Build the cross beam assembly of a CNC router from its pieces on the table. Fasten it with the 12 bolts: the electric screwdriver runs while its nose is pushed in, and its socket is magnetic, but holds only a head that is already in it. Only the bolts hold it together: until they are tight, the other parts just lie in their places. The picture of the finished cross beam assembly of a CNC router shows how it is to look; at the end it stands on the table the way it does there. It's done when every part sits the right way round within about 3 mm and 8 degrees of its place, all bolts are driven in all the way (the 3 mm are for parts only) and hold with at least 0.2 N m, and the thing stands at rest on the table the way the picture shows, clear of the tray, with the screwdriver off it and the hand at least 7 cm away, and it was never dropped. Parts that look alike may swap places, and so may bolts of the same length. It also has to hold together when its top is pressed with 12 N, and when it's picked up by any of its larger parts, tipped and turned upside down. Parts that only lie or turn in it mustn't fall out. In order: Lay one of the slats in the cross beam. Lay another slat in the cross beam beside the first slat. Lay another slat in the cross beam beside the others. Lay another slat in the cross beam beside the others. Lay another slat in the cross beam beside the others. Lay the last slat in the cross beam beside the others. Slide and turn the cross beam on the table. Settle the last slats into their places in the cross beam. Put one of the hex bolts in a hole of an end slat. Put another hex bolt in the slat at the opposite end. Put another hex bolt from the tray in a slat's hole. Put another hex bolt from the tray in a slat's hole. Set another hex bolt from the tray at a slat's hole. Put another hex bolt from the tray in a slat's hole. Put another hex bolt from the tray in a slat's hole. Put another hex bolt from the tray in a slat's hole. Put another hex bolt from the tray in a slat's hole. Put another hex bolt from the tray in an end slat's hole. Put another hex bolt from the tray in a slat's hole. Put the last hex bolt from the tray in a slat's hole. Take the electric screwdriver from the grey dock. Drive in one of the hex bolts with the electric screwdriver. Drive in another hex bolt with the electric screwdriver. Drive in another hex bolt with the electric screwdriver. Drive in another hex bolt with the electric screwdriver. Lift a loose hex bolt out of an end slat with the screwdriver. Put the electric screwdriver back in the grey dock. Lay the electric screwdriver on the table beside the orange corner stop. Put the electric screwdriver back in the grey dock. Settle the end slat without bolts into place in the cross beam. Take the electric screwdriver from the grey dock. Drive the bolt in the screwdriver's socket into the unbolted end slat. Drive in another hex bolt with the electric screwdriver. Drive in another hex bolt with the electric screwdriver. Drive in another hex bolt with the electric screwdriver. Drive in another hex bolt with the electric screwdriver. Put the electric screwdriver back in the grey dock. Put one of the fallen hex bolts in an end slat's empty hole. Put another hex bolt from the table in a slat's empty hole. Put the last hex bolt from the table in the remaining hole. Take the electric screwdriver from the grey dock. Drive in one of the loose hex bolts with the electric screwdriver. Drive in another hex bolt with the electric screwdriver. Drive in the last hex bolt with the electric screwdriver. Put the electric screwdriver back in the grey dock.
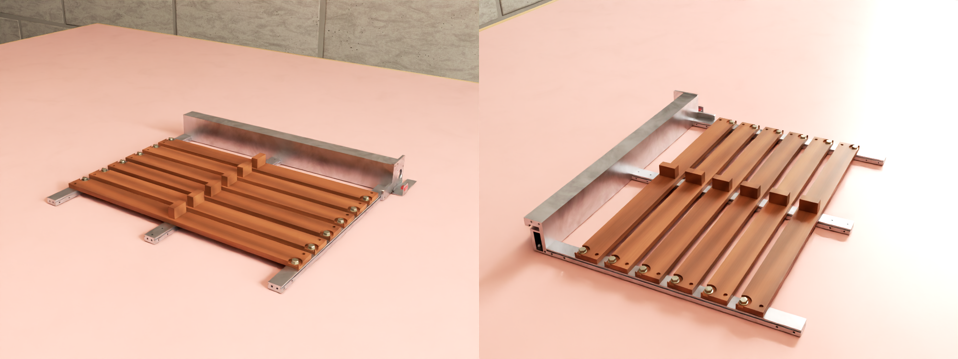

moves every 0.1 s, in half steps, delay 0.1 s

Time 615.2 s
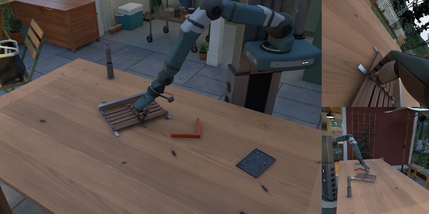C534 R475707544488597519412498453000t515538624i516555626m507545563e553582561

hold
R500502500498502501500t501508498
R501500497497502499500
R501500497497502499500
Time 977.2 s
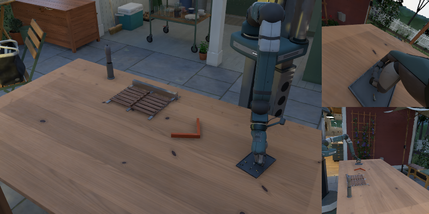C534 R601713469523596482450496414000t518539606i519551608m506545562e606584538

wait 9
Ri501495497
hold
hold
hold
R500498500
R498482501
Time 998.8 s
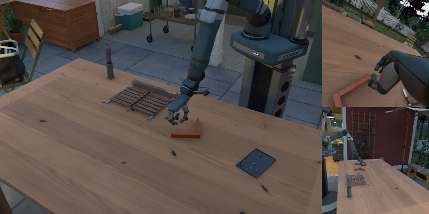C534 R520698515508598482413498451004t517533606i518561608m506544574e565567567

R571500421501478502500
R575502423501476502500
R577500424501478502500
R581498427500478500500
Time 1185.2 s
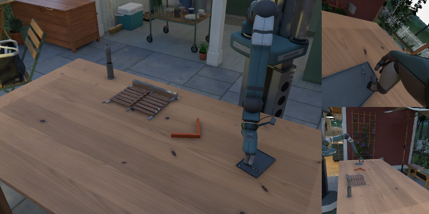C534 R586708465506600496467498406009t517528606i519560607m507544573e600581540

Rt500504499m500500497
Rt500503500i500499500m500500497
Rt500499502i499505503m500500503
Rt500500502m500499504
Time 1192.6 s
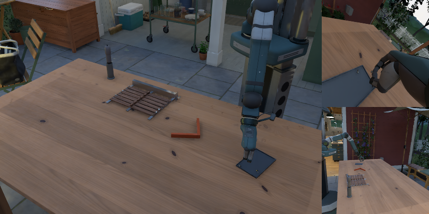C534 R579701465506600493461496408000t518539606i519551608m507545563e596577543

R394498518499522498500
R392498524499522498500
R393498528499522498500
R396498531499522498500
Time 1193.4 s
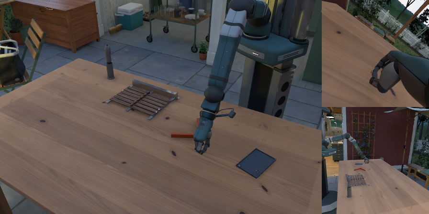C534 R538701475507599488435496424000t518539606i519551608m507545563e578579550

R399502550498522496500t500502499m500499503
R404502554496524497500
R410502557496522497500m500500502
R413502558497522499500
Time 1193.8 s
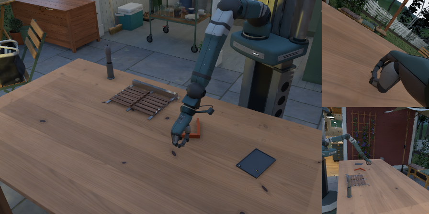C534 R517701485508599485422497437000t518539606i520551608m507544565e568582556

R416502559497522499500
R415500562497522499500
R419500564497522499500
R421500568497522499500
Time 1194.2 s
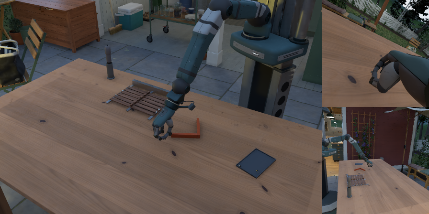C534 R499701498507598482413497451000t518539606i520551608m507544566e560584563

R421500572497522499500
R423500576497522499500
R425500579497520499500
R428500582497520499500
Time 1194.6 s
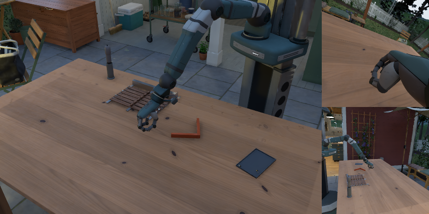C534 R480701514504597478405497467000t518539606i520551608m507544566e551586573

R428498582497520499500i500496497
R431496583497520499500
R435498585497520499500
R438500588497520499500
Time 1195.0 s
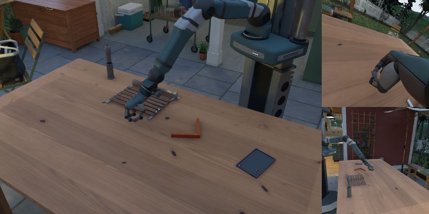C534 R465701532502597476402497483000t518539606i519551608m507544566e545588582

R441502589497520499500
R445502591497520499500
R446500593498520501500
R448500598498518501500
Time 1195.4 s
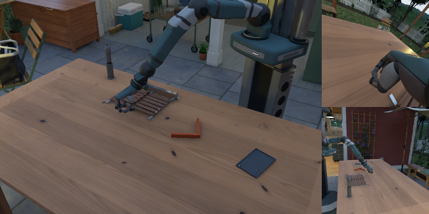C534 R454701548499597474400498496000t518539606i519551608m507544566e542590589

R453500598498518501500
R458502600500518500500
R461502601500518500500
R464502601500518500500
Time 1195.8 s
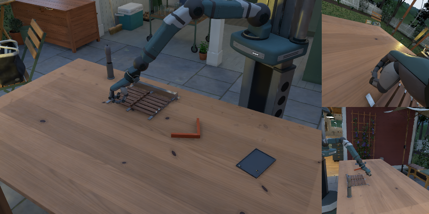C534 R443702569495596473401498510000t518539606i519551608m507544566e538593599

R467500604500516500500
R472502599501514502500
R474502591501514502500
R478510578500512500500
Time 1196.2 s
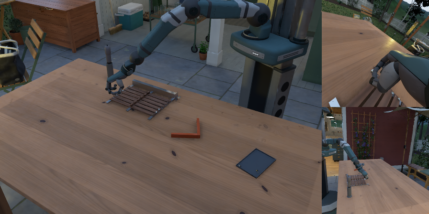C534 R436702590492596474402498522000t518539606i519551608m507544566e536596609

R486520562500510500500
R493526542500506500500
R498530522
R500524509
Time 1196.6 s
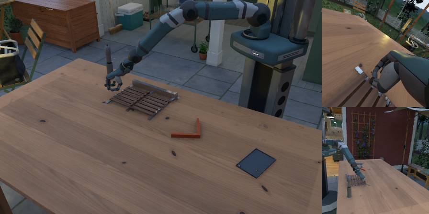C534 R433706603490596474404498529000t518539606i519551608m507544566e535601615

R499512503
hold
hold
hold
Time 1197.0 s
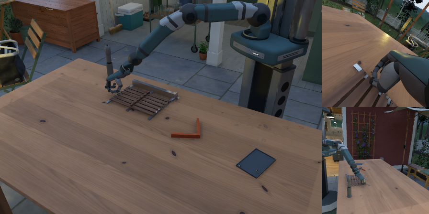C534 R433709605490596475404498529000t518539606i519551608m507544566e535604616

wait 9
Rt499502499
hold
hold
R500502496
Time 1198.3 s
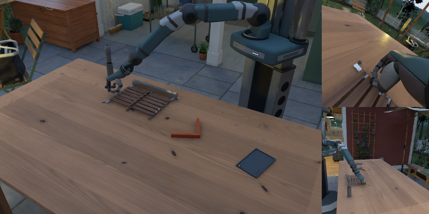C534 R433709605490596475404498529000t517539606i519551608m507544566e535604616

R499504485500498500500
R497508477
R496510475500496500500
R497510481
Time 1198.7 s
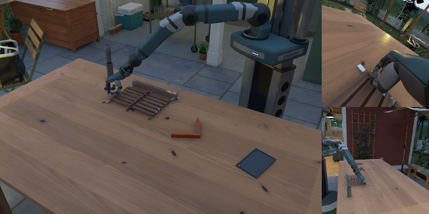C534 R432710601491596474404498528000t517539606i519551608m507544566e535606614

R499510489
R502512495
R501508497
R500504500
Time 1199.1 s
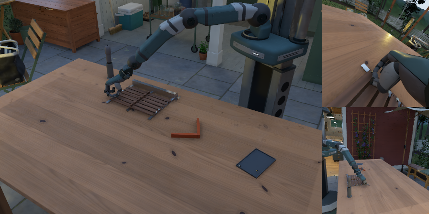C534 R432713599491596474404498527000t517539606i519551608m507544566e535609613

hold
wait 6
Rt500501500i500498499
Rt500501500i500499500
Rt500498500i500502500
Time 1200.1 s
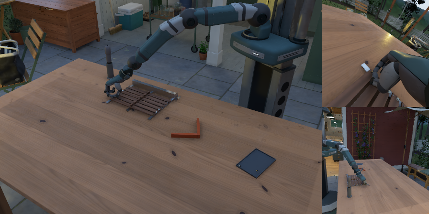C534 R432713599491596474404498527000t517539606i519551608m507544566e535609613

Rt500496500i499504500
Rt500495501i499505500
Rt500499500i499506500m500500503
Rm500499505
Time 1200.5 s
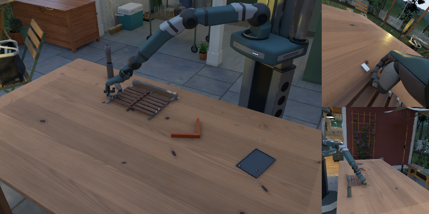C534 R432713599491596474404498527000t517535606i519555608m507544567e535609613

Rt501501500m500500505
Rm500500504
hold
Rm499500502
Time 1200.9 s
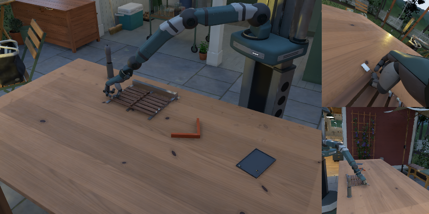C534 R432713599491596474404498527000t518536606i518559608m506544574e535609613

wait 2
R501494497
R500492496
R498492492500498500500
R495494487t500504500i501495500
